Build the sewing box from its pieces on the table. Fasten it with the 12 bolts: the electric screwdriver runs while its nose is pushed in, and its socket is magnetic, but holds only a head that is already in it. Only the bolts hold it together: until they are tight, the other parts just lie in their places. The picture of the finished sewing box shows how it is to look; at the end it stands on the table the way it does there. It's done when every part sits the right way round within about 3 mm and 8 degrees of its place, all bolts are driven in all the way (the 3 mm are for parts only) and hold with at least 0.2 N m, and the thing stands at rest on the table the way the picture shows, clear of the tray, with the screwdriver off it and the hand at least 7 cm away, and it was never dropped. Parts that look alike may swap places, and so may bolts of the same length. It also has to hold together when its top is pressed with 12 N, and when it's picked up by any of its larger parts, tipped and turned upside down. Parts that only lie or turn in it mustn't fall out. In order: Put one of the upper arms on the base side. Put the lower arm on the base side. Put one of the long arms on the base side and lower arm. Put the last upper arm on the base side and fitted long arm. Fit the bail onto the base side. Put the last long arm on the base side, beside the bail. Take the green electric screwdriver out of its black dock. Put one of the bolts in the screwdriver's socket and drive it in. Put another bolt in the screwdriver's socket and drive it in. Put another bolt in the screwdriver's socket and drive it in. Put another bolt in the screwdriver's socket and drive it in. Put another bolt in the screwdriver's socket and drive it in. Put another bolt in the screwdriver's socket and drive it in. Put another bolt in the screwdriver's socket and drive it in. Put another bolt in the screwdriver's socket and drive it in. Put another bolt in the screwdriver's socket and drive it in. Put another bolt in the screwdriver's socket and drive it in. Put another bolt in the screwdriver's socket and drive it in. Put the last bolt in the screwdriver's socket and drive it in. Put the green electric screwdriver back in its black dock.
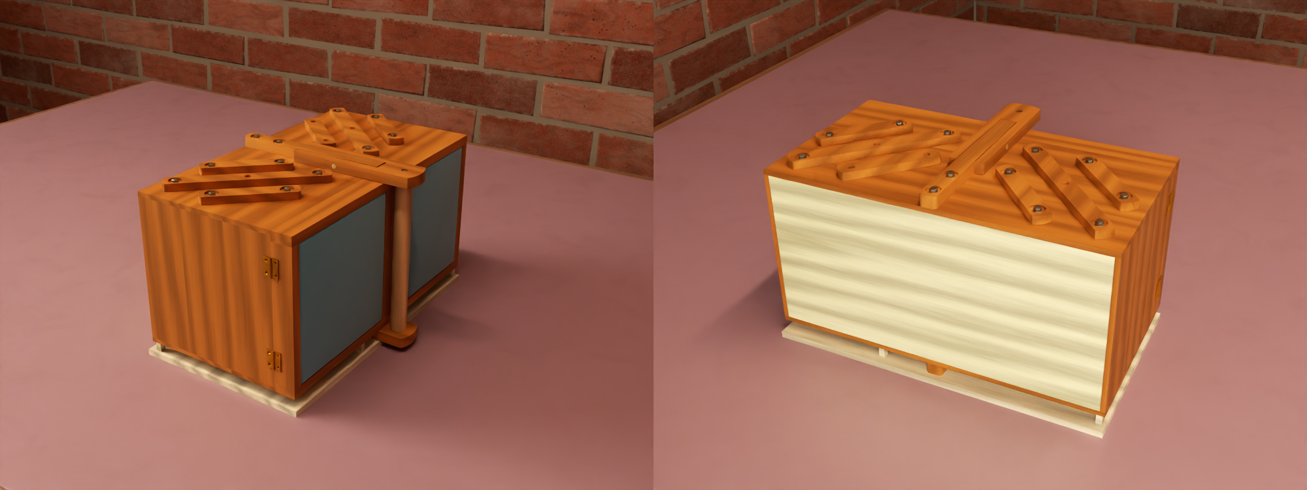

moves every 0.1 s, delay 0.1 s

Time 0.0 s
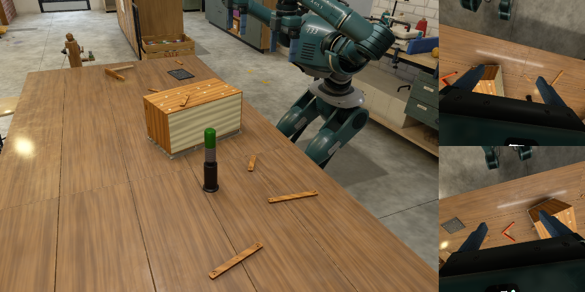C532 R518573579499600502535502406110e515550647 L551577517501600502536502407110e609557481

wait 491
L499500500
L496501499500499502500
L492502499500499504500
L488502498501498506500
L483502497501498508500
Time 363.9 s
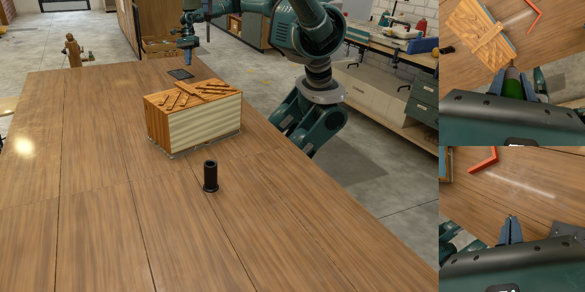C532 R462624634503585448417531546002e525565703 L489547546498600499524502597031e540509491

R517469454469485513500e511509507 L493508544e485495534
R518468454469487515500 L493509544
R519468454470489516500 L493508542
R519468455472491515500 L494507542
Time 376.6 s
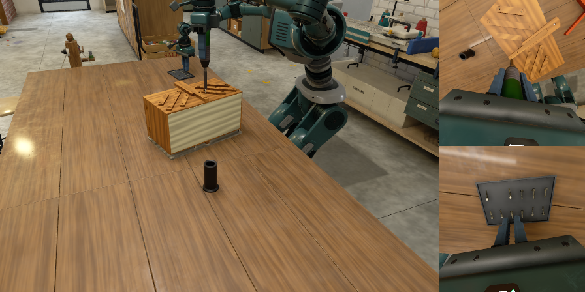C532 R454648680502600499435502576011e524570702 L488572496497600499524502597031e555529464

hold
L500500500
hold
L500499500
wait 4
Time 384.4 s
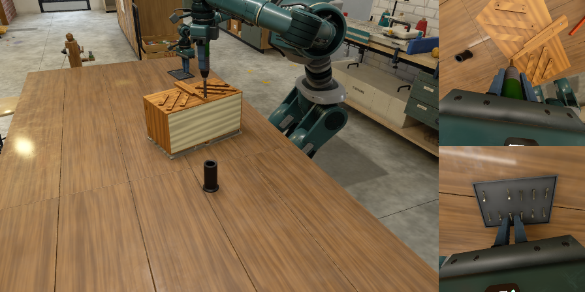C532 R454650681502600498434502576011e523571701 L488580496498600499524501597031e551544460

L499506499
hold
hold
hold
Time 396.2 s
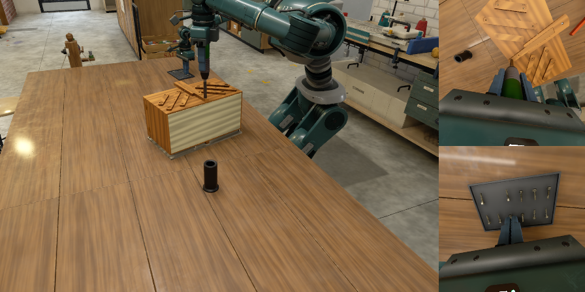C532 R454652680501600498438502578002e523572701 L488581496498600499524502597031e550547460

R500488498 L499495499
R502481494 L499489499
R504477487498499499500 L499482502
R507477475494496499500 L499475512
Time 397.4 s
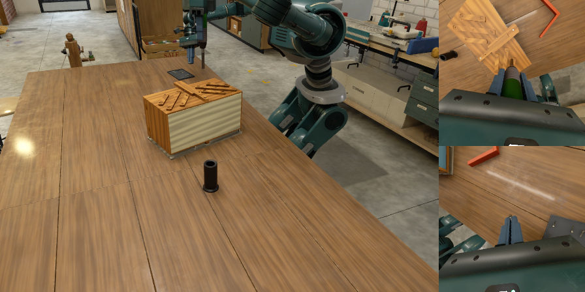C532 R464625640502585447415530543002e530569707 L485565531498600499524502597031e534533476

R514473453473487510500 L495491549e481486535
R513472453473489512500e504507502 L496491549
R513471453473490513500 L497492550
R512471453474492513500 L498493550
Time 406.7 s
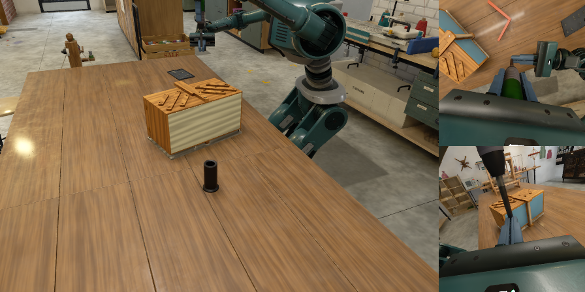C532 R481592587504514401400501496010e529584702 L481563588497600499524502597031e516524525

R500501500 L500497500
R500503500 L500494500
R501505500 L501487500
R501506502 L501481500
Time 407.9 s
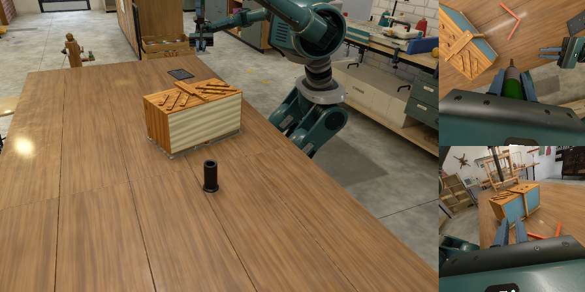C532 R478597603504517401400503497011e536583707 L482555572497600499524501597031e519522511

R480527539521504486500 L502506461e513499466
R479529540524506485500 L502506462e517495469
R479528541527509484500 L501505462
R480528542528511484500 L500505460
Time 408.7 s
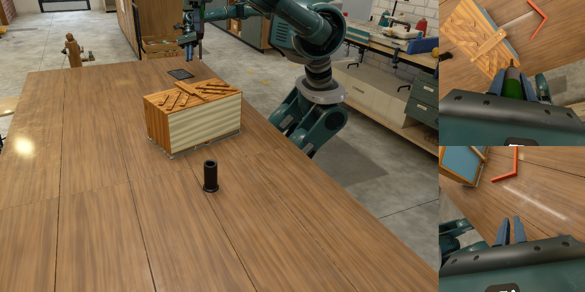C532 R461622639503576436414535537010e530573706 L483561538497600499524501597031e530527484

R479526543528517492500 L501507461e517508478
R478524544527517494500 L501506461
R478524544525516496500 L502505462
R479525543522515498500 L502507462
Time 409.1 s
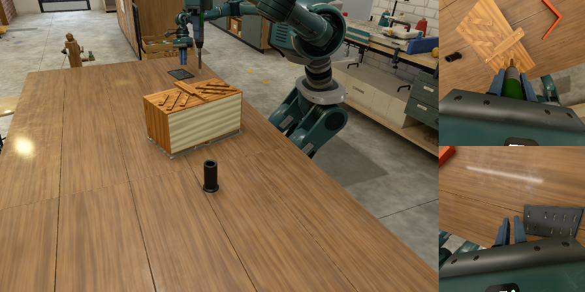C532 R451635661502597476434520573010e520569699 L483564519497600499524502597031e539532472

R482520536517511500500 L501507466
R487516526511507500500 L501507472
R491516518506504500500 L500509479
R492519515 L500512485
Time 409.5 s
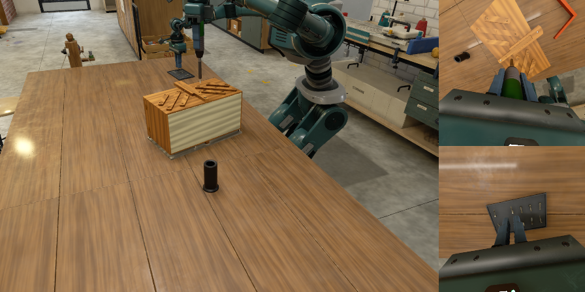C532 R444642675502600496446504584010e516570695 L484568506497600499524502597031e544536467

R494518510 L500512492
R498514504 L499508498
R500508500 L499504500
hold
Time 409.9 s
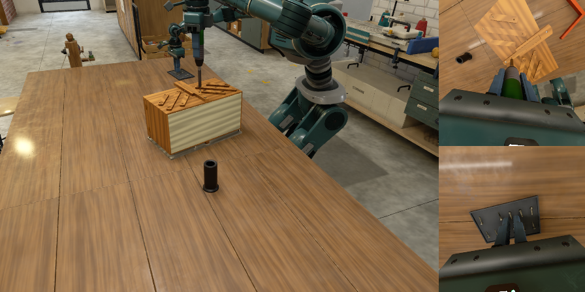C532 R442649680502600498447502585010e514574692 L483573502498600499524502597031e545539465

hold
hold
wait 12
L501500501
L501502500
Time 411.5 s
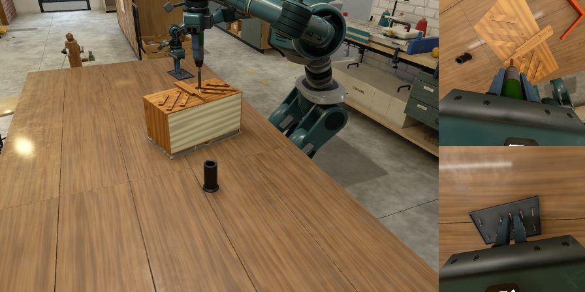C532 R442650680502600498447502585010e514574692 L483573502498600499524502597031e545539465

L501504500
L501505500
L501504500
L501504500
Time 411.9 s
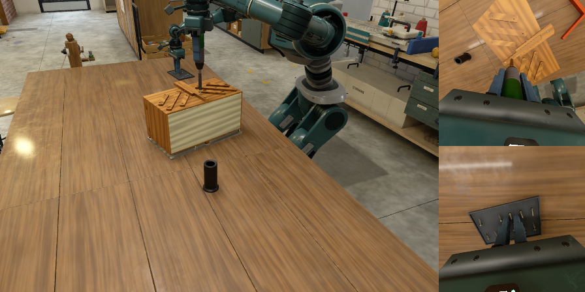C532 R442650680502600498447502585010e514574692 L484575502498600499524502597031e546540464

L501505500
L500505500
L500504500
L500504500
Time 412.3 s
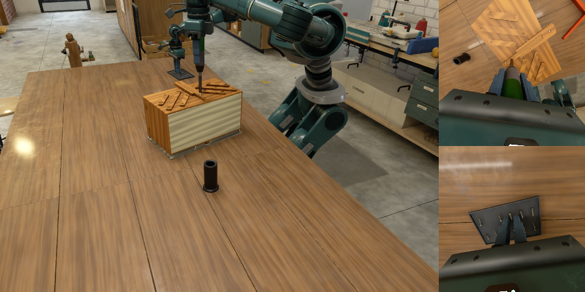C532 R442650680502600498447502585010e514574692 L484578502497600499524502597031e546541464

L500505500e501498499
L500505500
L500499500
L500499500
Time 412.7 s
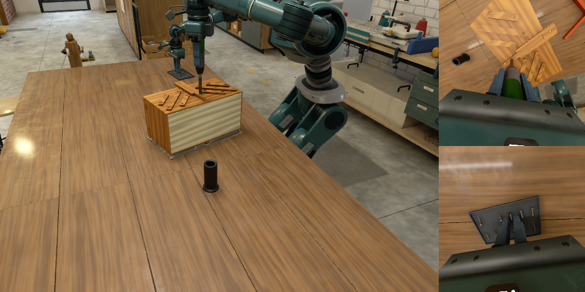C532 R442650680502600498447502585010e514573692 L484578502497600499524502597031e546540464

hold
hold
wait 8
L500502501
L500504501
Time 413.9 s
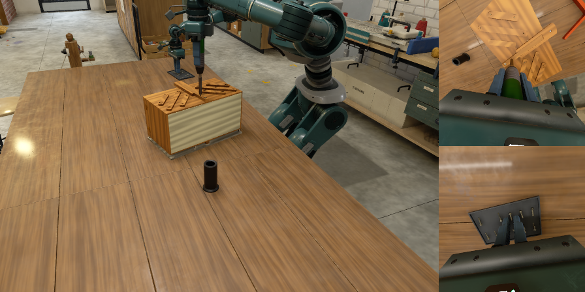C532 R442650680502600498447502585010e514573692 L484578502497600499524502597031e546540464

L500506500
L500506500
L500505500
L500505500
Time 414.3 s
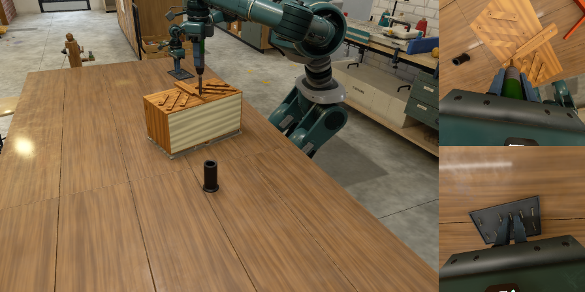C532 R442650680502600498447502585010e514573692 L484579502497600498524502597031e546540463

hold
hold
hold
hold
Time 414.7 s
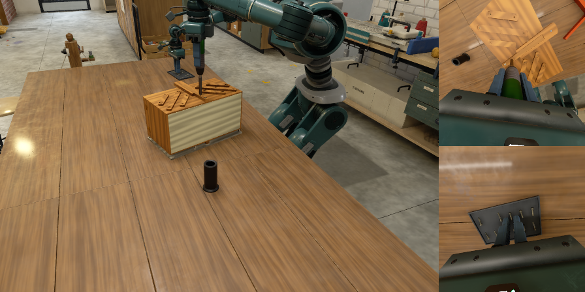C532 R442650680502600498447502585010e514573692 L484579502497600498524502597031e546541463

L500505500e496517498
L500506500
hold
hold
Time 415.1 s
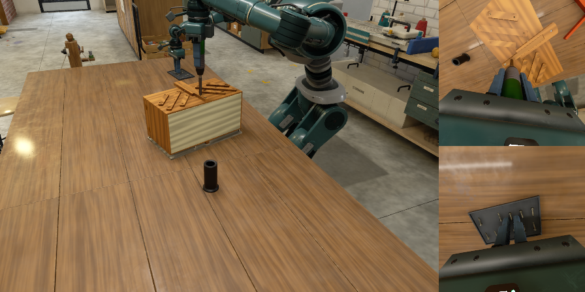C532 R442650680502600498447502585010e514574692 L484580502497600498524502597031e545544463

L500506500
hold
L500506500
L500507500
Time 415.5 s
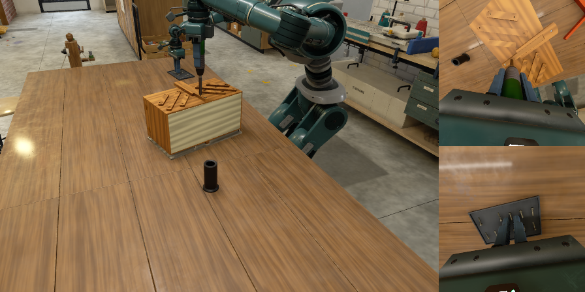C532 R442650680501600498447502585010e514574692 L484580502497600498524502597031e545544463

hold
hold
hold
hold
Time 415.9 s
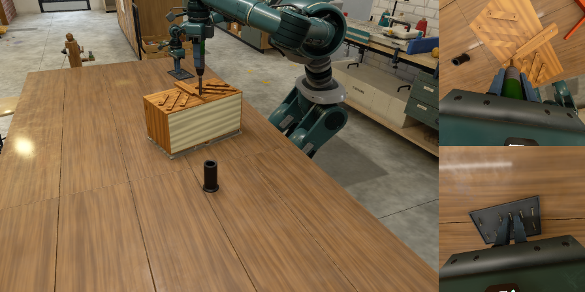C532 R442650680501600498447502585010e514574692 L484580502497600498524503597031e545545463

hold
hold
hold
hold
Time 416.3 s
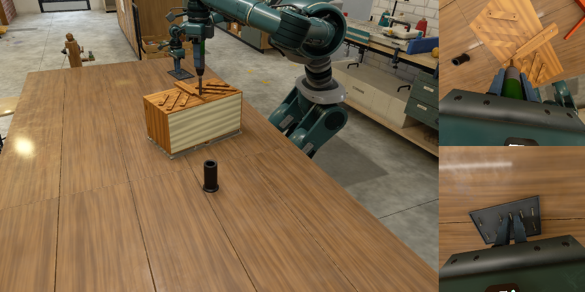C532 R442650680501600498447502585010e514574692 L484580502497600498524503597031e545545463

L500507500
hold
hold
hold
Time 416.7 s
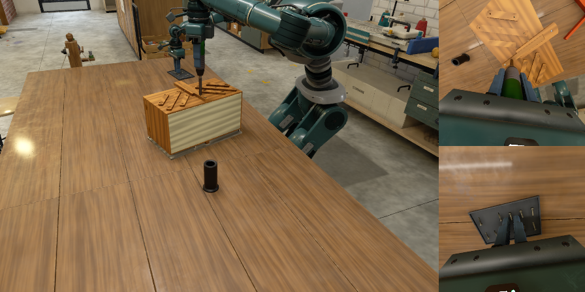C532 R442650680501600498447502585010e514574692 L484580502497600498524503597031e545545463

hold
hold
hold
hold
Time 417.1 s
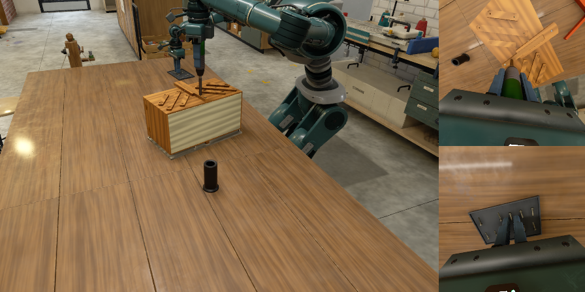C532 R442650680501600498447502585010e514574692 L484580502497600498524503597031e545545463

hold
L500507500
hold
hold
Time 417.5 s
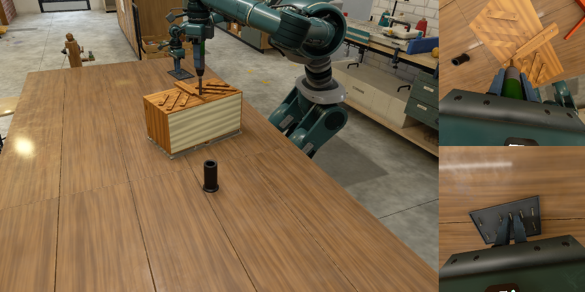C532 R442650680501600498447502585010e514574692 L484580502497600498524503597031e545545463

hold
hold
hold
hold
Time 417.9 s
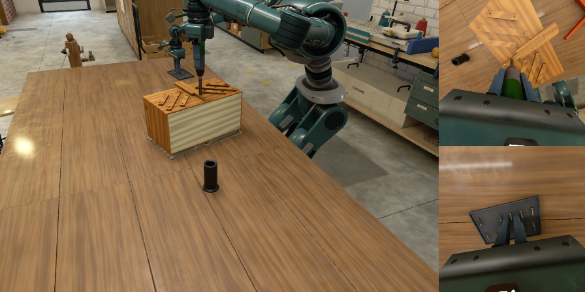C532 R442650680501600498447502585010e514574692 L484581502497600498524503597031e545545463

hold
L500507500
hold
hold
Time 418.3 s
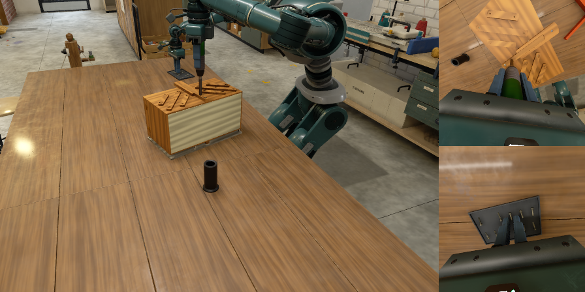C532 R442650680501600498447502585010e514574692 L484581502497600498524503597031e545545463

hold
hold
R500501500
R500503500500499500500
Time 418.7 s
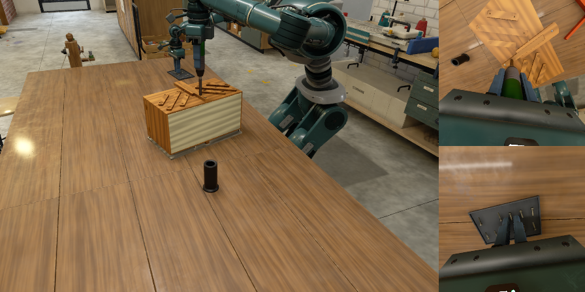C532 R442650680501600498447502585010e514574692 L484581502497600498524503597031e545545463

R499504500
R499504500500499500500
R499505499
R499505500 L500507500
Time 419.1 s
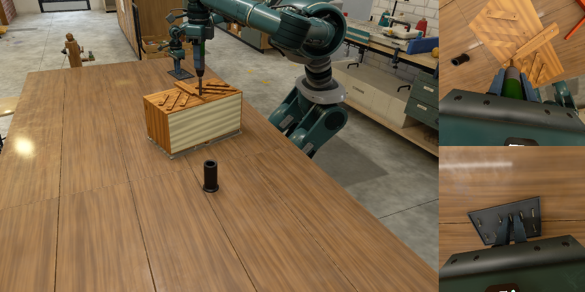C532 R442651680501600498446502584010e514574692 L484581502497600498524503597031e545545463

R500505500
R500505500
R500500500
hold
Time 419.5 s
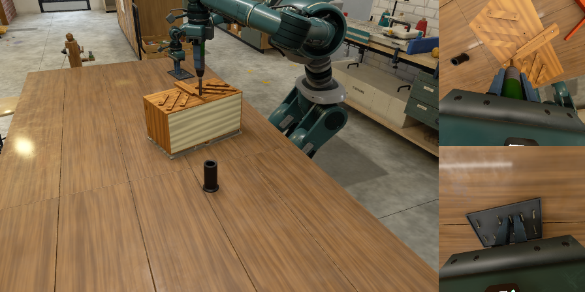C532 R442652680501600498446502584010e514575691 L484581502497600498523502597031e545545463

hold
hold
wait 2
R499501500500500500490
hold
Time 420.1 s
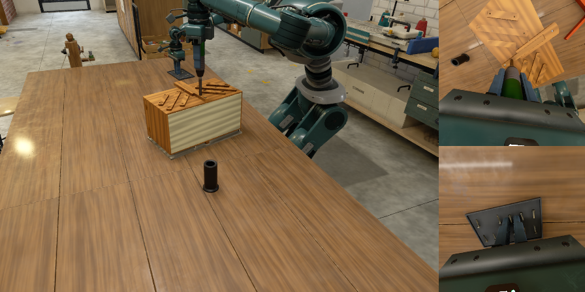C532 R442652680501600498446502584010e514575691 L484581502497600498524503597031e545545463

R500500499
hold
hold
hold
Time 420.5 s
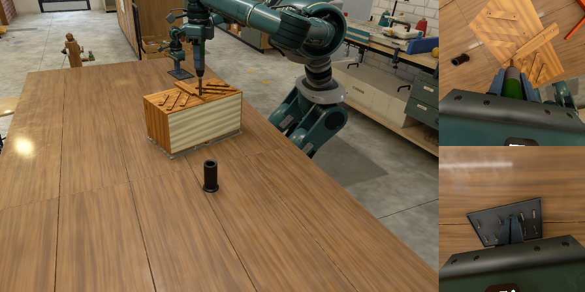C532 R442652680501600498446502584002e514575691 L484581502497600498524503597031e545545463

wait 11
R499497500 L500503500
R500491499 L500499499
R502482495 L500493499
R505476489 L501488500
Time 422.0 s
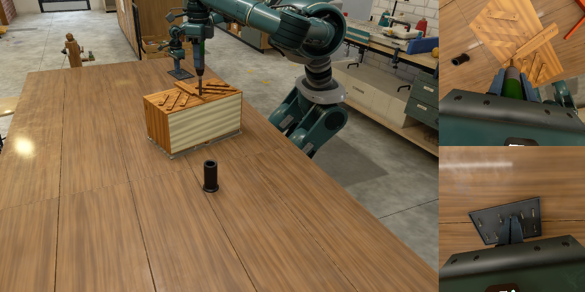C532 R442650680501600498446502584002e514574692 L484580502497600499524502597031e545545463

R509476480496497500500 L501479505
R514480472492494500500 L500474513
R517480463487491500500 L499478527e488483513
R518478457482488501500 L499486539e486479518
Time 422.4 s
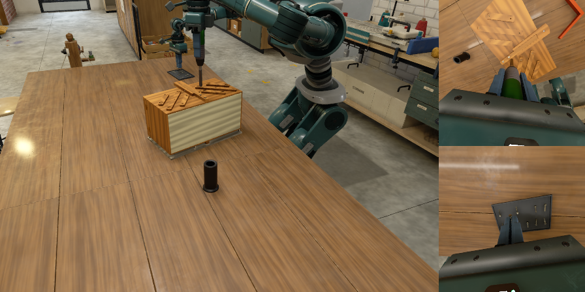C532 R447640669501600491441508580002e517570696 L484572506498600499524502597031e543542465

R520477454479486502500 L499490547
R521477452477485503500 L499491549
R520475451475484505500 L499491549
R520473451474484507500 L499492548e480486528
